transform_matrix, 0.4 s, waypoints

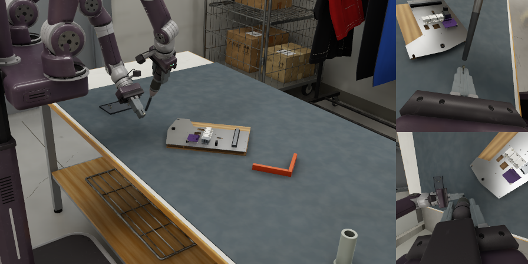R 432 -110 251, 20 49 -85, 19 -87 -45, 36. L 411 -4 65, 9 -74 -66, -99 -12 1, 2. Base. Camera -430 -1482 845, 54 71 -45, 80 -59 2
right matrix: 0.961 0.193 0.199 0.432 0.074 -0.871 0.485 -0.110 0.267 -0.452 -0.851 0.251; gripper: 0.036
left matrix: 0.086 -0.992 0.088 0.411 -0.658 -0.123 -0.743 -0.004 0.748 0.006 -0.664 0.065; gripper: 0.002
base: 0.000 0.000 0.000

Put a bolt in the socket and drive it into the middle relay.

right matrix: 0.961 0.193 0.198 0.430 0.074 -0.870 0.488 -0.105 0.266 -0.454 -0.850 0.241; gripper: 0.026
left matrix: 0.086 -0.992 0.087 0.410 -0.658 -0.123 -0.743 -0.003 0.748 0.006 -0.663 0.065; gripper: 0.000
